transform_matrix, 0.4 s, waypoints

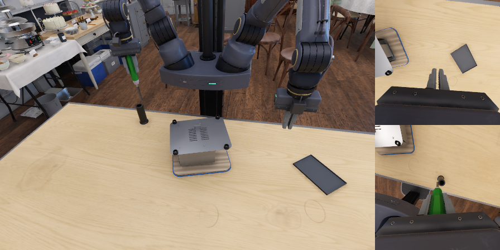R 316 -261 303, 0 0 -100, 36 -93 0, 27. L 467 356 212, 0 0 -100, 0 100 0, 5. Camera 1000 199 657, -71 -25 -66, -26 96 -8
right matrix: 0.933 0.359 0.001 0.316 0.359 -0.933 0.003 -0.261 0.002 -0.002 -1.000 0.303; gripper: 0.027
left matrix: -1.000 -0.003 -0.002 0.467 -0.003 1.000 -0.004 0.356 0.002 -0.004 -1.000 0.212; gripper: 0.005

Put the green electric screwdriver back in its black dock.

right matrix: 0.934 0.357 0.003 0.313 0.357 -0.934 -0.004 -0.286 0.001 0.005 -1.000 0.292; gripper: 0.000
left gripper: 0.008
